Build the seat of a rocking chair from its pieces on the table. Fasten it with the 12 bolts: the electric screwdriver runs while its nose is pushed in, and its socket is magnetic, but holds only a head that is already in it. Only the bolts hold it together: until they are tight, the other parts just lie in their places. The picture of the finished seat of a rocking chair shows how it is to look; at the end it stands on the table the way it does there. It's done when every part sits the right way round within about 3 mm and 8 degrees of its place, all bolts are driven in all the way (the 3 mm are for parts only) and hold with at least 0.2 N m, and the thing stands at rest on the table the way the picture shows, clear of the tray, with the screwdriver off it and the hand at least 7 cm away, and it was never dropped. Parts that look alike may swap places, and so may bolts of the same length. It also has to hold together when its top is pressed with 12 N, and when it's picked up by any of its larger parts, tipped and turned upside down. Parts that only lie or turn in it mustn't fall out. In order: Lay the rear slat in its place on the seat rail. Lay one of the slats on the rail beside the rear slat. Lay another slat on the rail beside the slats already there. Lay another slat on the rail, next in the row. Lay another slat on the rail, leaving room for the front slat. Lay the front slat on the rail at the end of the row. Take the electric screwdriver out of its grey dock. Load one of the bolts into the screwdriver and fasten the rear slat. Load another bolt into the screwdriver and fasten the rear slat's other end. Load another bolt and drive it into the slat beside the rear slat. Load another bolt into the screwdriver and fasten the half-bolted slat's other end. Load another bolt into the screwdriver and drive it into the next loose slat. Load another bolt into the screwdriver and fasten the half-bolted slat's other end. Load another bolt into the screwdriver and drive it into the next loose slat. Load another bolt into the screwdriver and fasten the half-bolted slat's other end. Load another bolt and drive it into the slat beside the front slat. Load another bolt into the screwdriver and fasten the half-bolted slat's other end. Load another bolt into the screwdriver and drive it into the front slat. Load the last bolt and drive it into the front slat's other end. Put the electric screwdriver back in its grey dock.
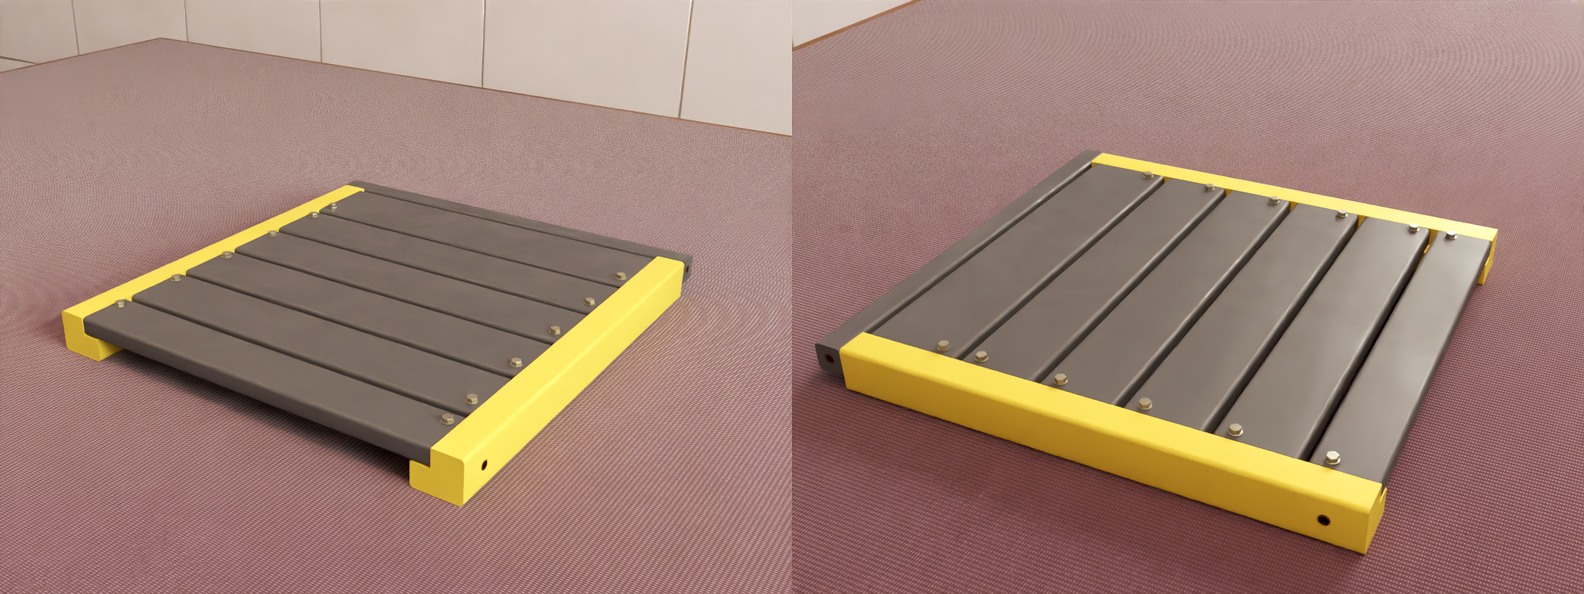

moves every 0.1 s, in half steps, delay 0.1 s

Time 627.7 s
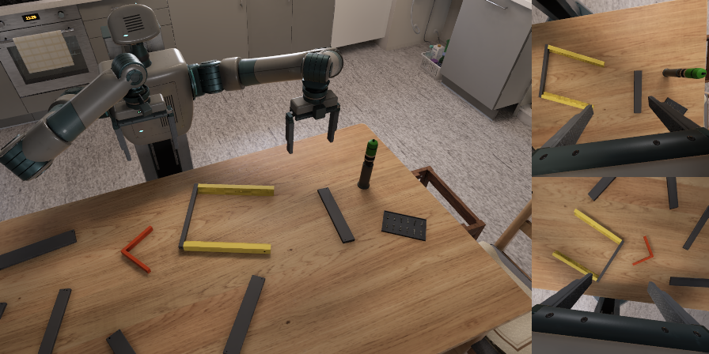C546 R411693464499600500407500462128e344664429 L529702480500600500593500538128e544671555

R497498501 L497498501
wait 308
L497500498497502501500
L496504495495502502500
L495508493490504501500
L496510491488506500500
L496512486486508501500
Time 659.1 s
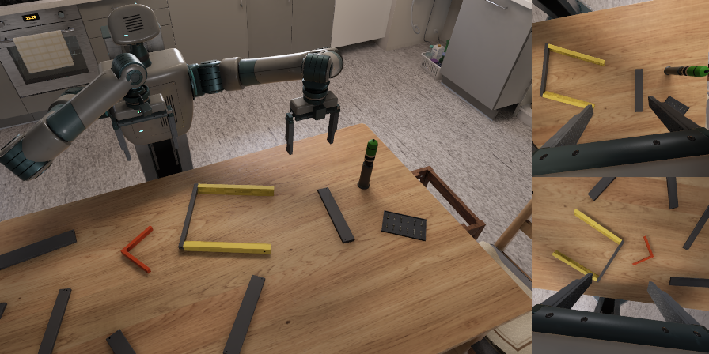C546 R411693464500600500407500462128e344664429 L528703479499600496593502536128e544673556

L495514484482508504500
L493514480479510504500
L494514478476510502500
L493514475471512502500
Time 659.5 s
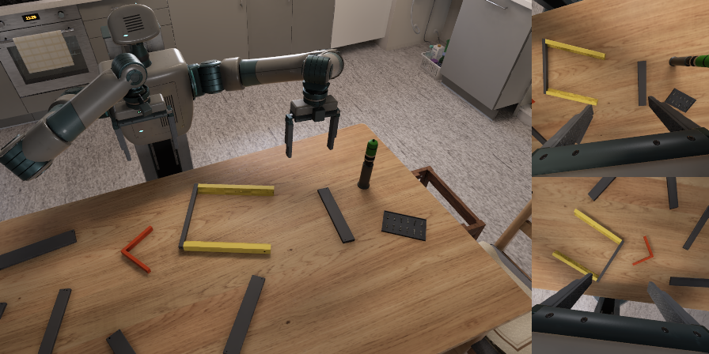C546 R411693464500600500407500462128e344664429 L528706475497599486595507531128e546676561

L490512474469514501500
L490510474467516502500
L488506473463516500500
L487500474462518499500
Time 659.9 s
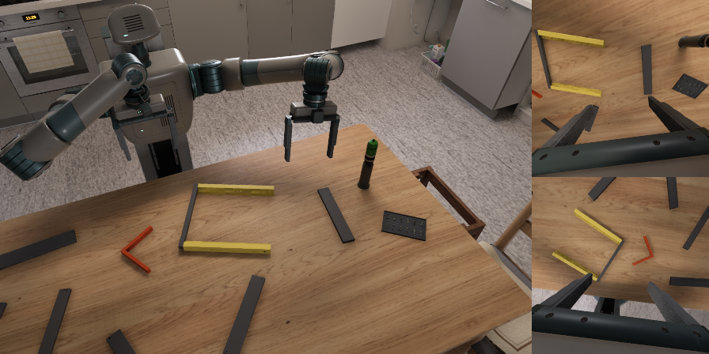C546 R411693464500600500407500462128e344664429 L527708471494595468597513521128e548681568

L487494474458518497500
L486486476455520495500
L483480477452520491500
L483470477450520488500
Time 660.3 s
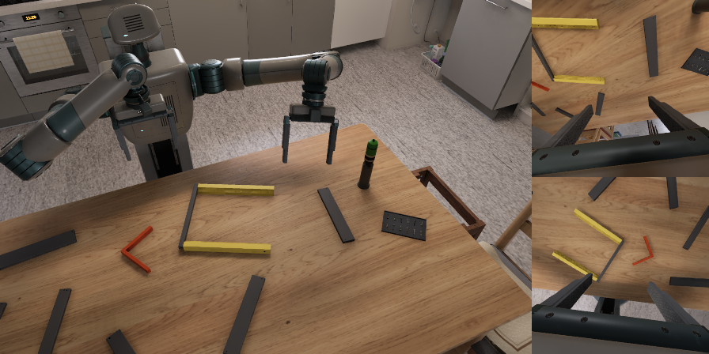C546 R411693464500600500407500462128e344665429 L525707466491584447599514506128e548687579

L485460478449522485500
L488450477446522481500
L490440474445520476500
L493428471441520471500
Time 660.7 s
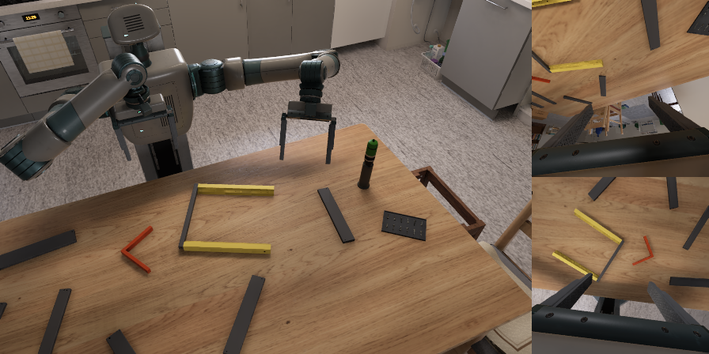C546 R411693464500600500407500462128e344665429 L523701462491565425599503491128e548691589

L496418466440520464500
L500408463437518457500
L505400459436518450500
L504394456436516443500
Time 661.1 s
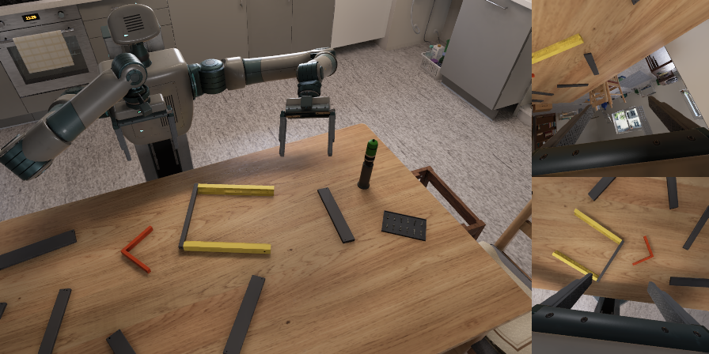C546 R411693464500600500407500462128e344665429 L523687455492536407596476483128e547693595

L502390455435516436500
L495392456435516429500
L485398462433516423500e504502472
L470408467436516418500
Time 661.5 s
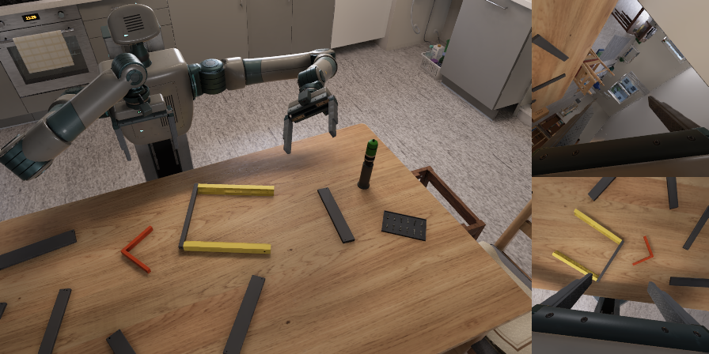C546 R411693464500600500407500462128e344664429 L524669447490502401576436491128e548694593

L451424477438518414500
R496500502 L434444486440520411500
L417466497441524409500
L404486508443526410500e503504454
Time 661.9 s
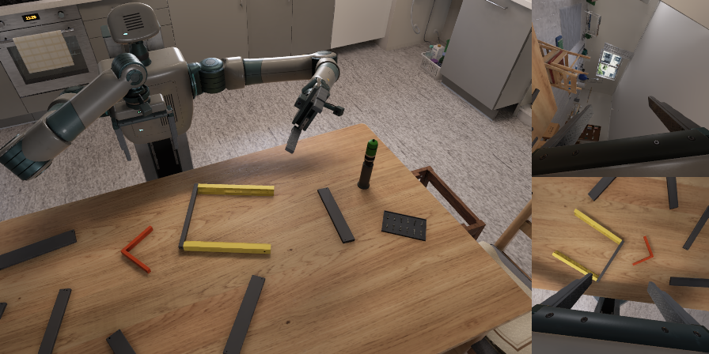C546 R411693464500600500407500462128e344664429 L516656443472476407534407514128e548693587

L391510519447530410500
L383532528449536411500
L379548540453540412500
L382564550459544415500
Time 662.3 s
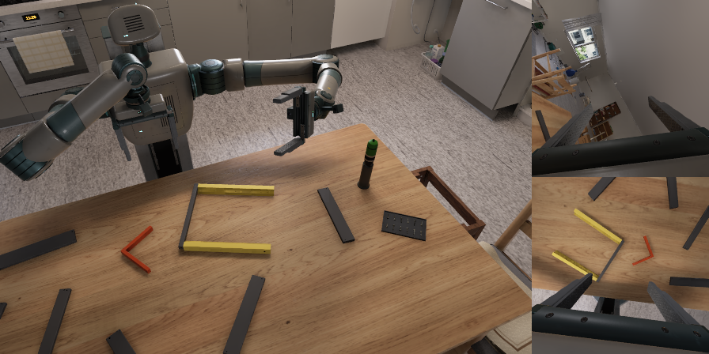C546 R411693464499600500407500462128e344665429 L497659446441471424488410543128e549693580

L390576560462546417500
L404586565470548419500
L419592569476550420500
L439596571482548421500
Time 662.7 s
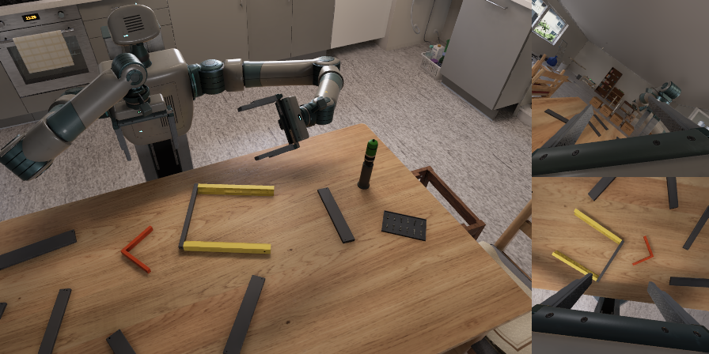C546 R411693464499600500407500462128e344665429 L479672457415494448464435567128e549691574

L462596571487546421500
L486594566493540423500
L509590560499536424500
L530582553503532426500
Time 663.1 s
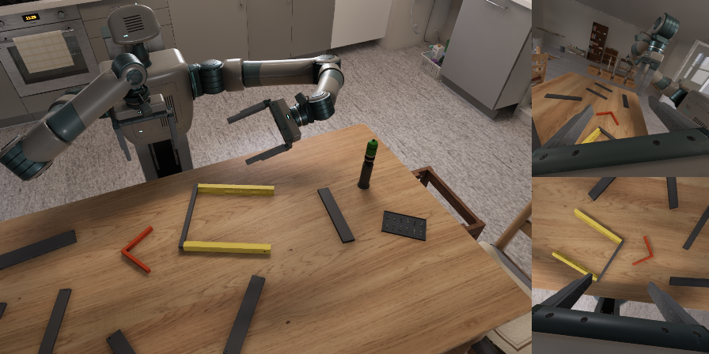C546 R411693464499600500407500462128e344665429 L474689468410532471459459582128e548685569

L547572547505526427500
L562562540505520430500
L573550537509516431500
L583538533510512434500
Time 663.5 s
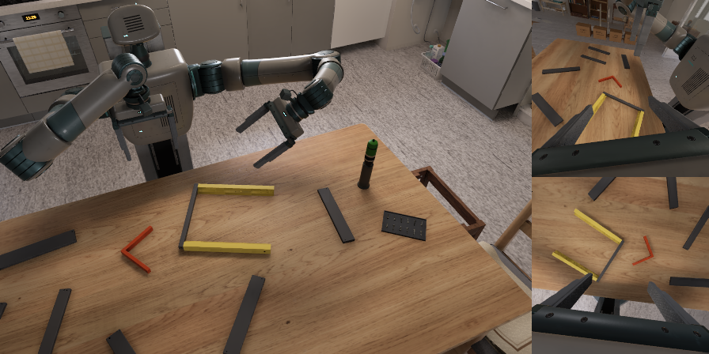C546 R411693464499600500407500462128e344665429 L482702476428568485458475587128e547679566

L587526529511508440500
L587516524510504441500
L586506523510502446500
L582496521510500450500
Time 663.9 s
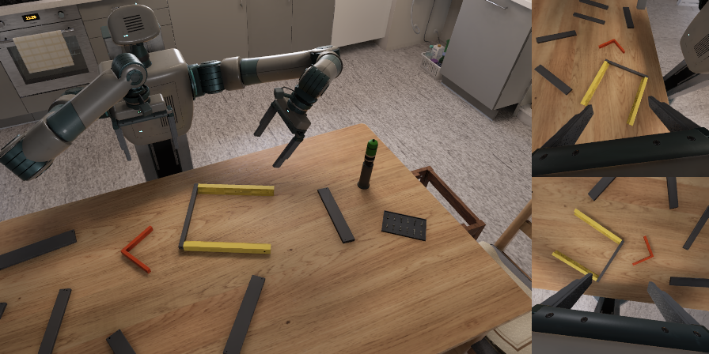C546 R411693464499600500407500462128e344665429 L498707481456590492455486588128e546674564

L576488520509498455500
L570484519509496459500
L561482518506494464500
L553482516506494469500
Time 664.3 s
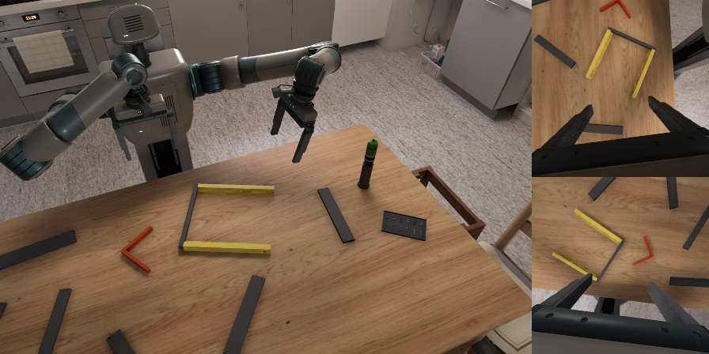C546 R411693464499600500407500462128e344665429 L512706484481598497451493587128e545669563

L544480516506494473500
L534482512506496478500
L526484510503496483500
L518488508502498488500
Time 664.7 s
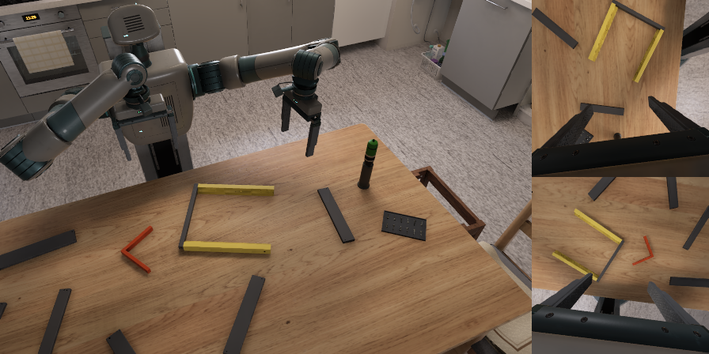C546 R411693464499600500407500462128e344665429 L520703487496600500447498585128e544667563

L510492506
hold
hold
hold
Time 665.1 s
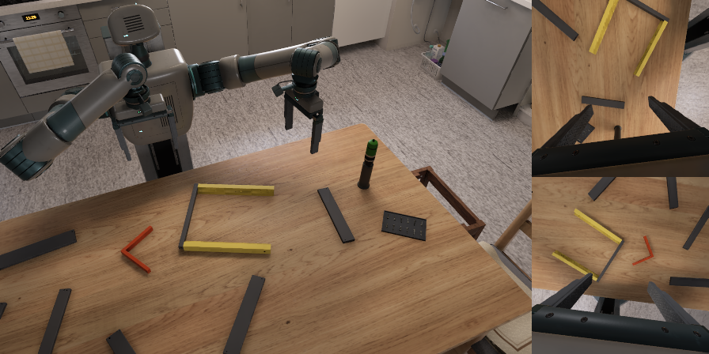C546 R411693464499600500407500462128e344665429 L522702487500600501447500585128e544666563

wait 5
R496498500500500500460
R481506496500506500460e474496497
R459516491500512500465e441486499
R431532484498522499500e393474502
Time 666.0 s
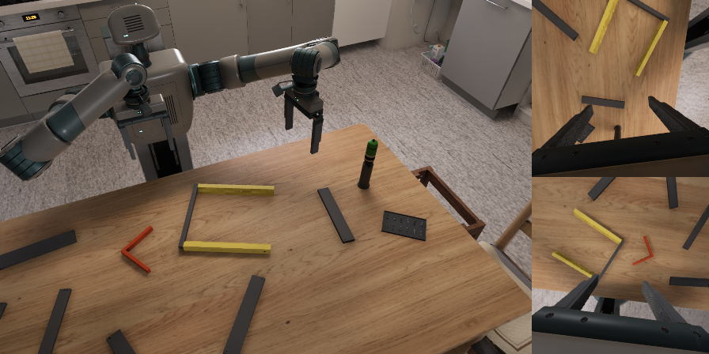C546 R410694463499600500407499464088e340663429 L522702487500600500447500585128e544666563

R408546476500530500500e359468510
R394554472501536498500e341464521
R389558472501538498500e348486522
R388562474501540498500
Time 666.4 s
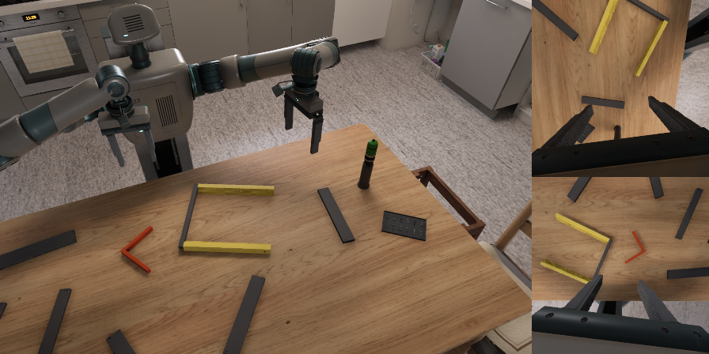C546 R394702459500600500402500481081e315658432 L522702487500600500447500585128e544666563

R386564475500540500500
R387564473500540500500e373552522
R385562472500538500500
R387560473502538501500
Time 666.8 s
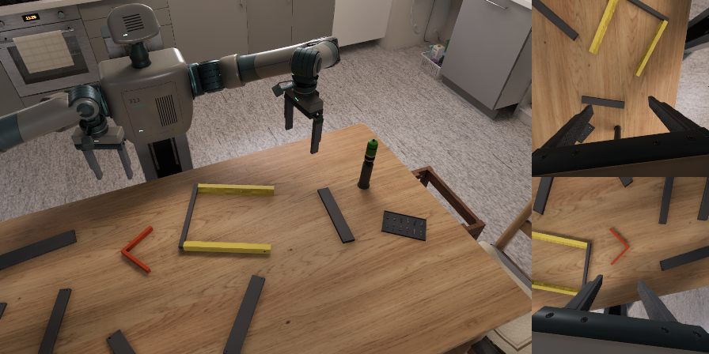C546 R375714454500600500400500505081e292666436 L522702487500600501447499585128e544666563

R389560472502538501500
R389562472499540502500e386556551
R388562474499540502500
R386562475499538502500
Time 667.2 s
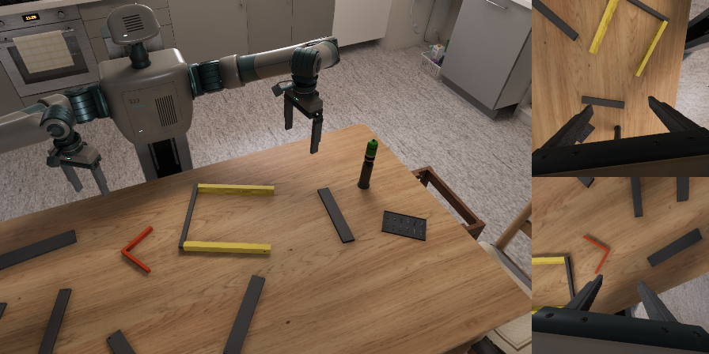C546 R356725449500600500404500528081e271676444 L522702487500600500447500585128e544666563

R386562475500538500500
R384560474499538502500
R381556474499540502500
R384554474499540502500
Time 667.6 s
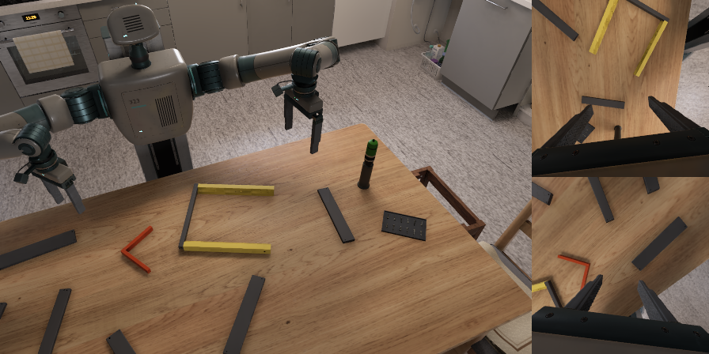C546 R336736444500600500413500550081e252687459 L522702487500600500447500585128e544666563

R387554473499540502500
R389554472499538502500
R389556472499538502500
R387558473497538501500
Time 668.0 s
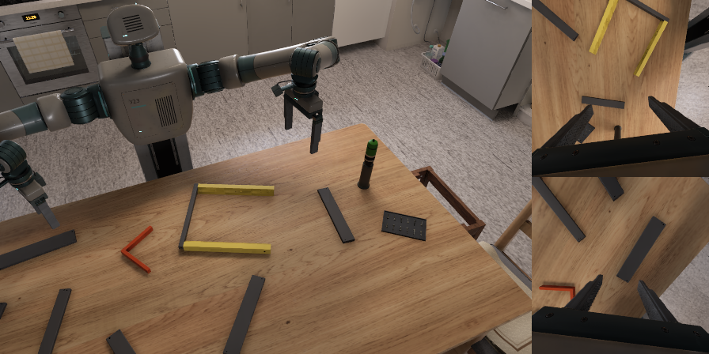C546 R317745439500600501427500569081e239694475 L522702487500600500447500585128e544666563

R382560473497538501500
R383562471497538501500
R390564470499536502500
R419562477499528502500
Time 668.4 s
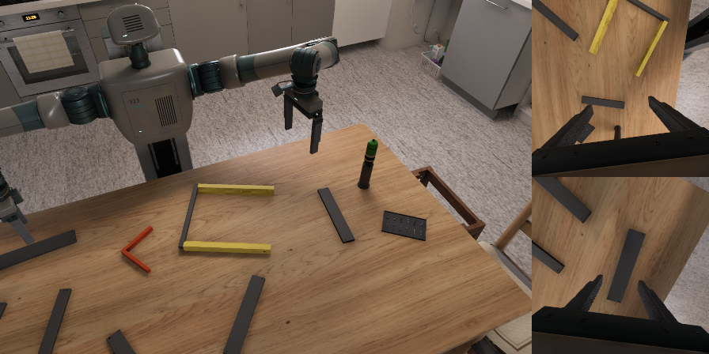C546 R297756434500600500445500584081e231697490 L522702487500600500447500585128e544666562

R451558489499518502500
R479540497
R493520501
hold
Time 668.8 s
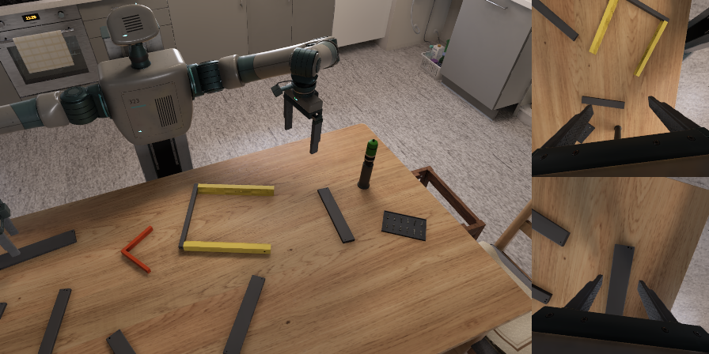C546 R288766431500600501454499589081e230697493 L522702487500600501447500585128e544666562

hold
hold
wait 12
R502512501
R502530501
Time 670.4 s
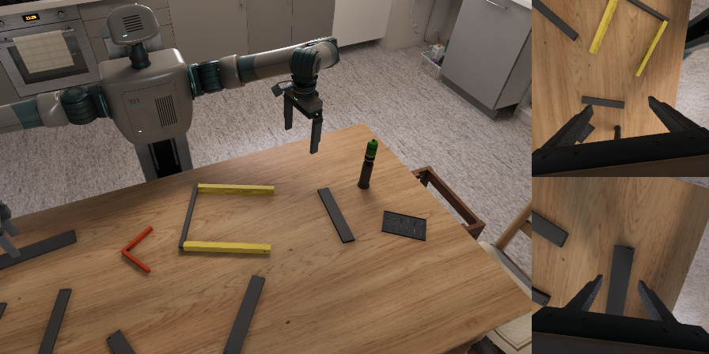C546 R288766431500600500454500589081e230697493 L522702487500600501447500585128e544666562

R503548502
R505556503
R505554503
R503546504
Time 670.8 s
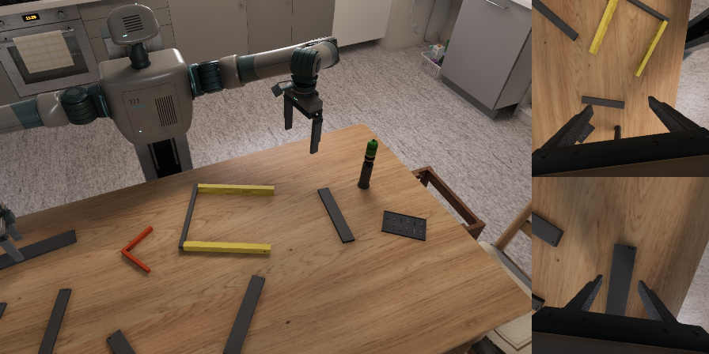C546 R289774431499600500454499589081e231697492 L522702487500600501447500585128e544666562

R501530503
hold
hold
R499498502498500499460
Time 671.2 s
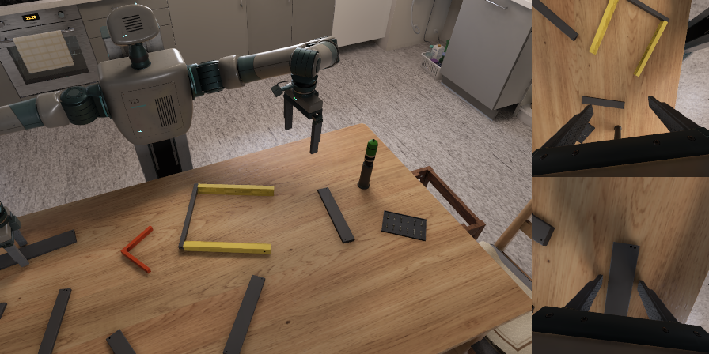C546 R289780432499600500454500589081e231697492 L522702487500600501447500585128e544666562

R499498502498500499460
R499498502500500500460
R501498503500500500490
R501498503500500500490
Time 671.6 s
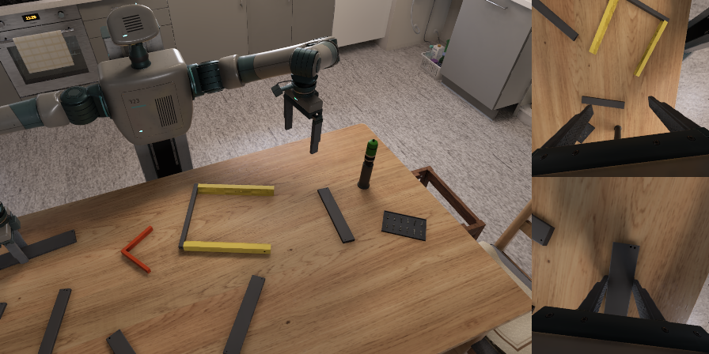C546 R289780432500600500454500589056e231697492 L522702487500600501447500585128e544666562

R501498503500500500490
hold
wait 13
R500496500
R499476502
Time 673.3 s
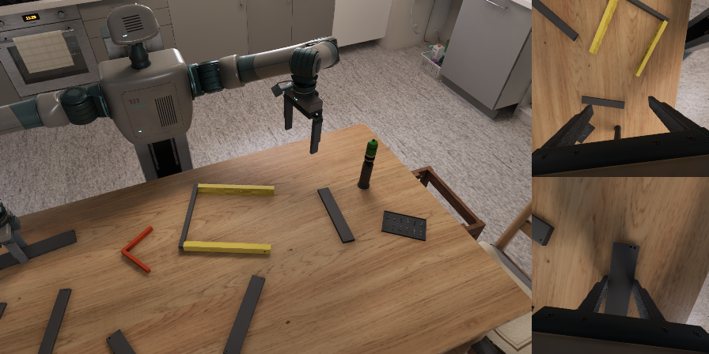C546 R289780432499600500454500589056e231697492 L522702487500600501447500585128e544666562

R502452501501500498500
R529430502503500490500
R561418502507500483500
R599430503512502475500
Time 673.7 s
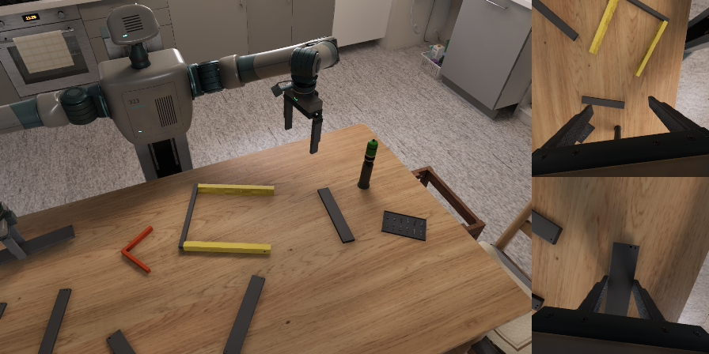C546 R293770432504600501454501589056e231697492 L522702487500600501447500585128e544666562

R624448504516502468500
R639462505517502461500
R645462508518502460500
R645464508518502460500e533494438
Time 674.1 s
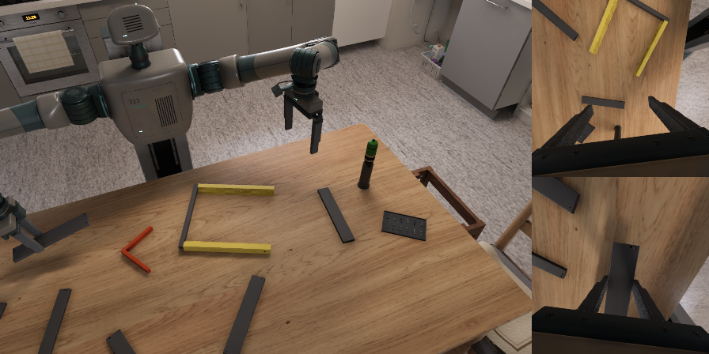C546 R315762432524596511456501590056e235697481 L522702487500600501447500585128e544666562

R643468507518502460500 L497500501499500502460
R643472503518502460500 L481508489493500512460
R644472501517502457500e542502439 L456518473486502524462
R645466499517502457500 L427528454478504543500
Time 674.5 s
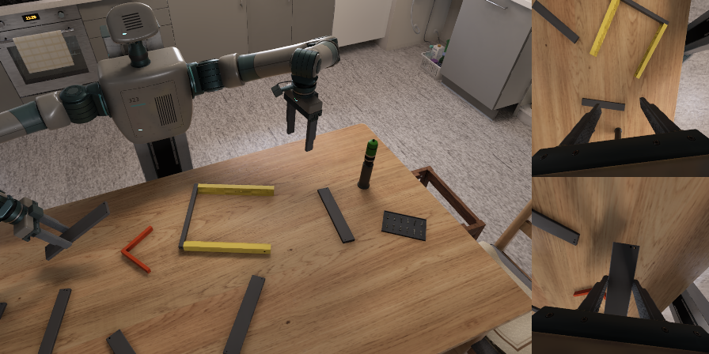C546 R340757433546586521456501590056e242697471 L519703485494600497447499585081e544667563

R642460500516502459500e545502440 L402538438469506558500
R639460502518504460500 L388542425464506567500e514572512
R638460504518504460500e550510441 L382536420461506572500
R638462504518504460500 L383532418462508575500
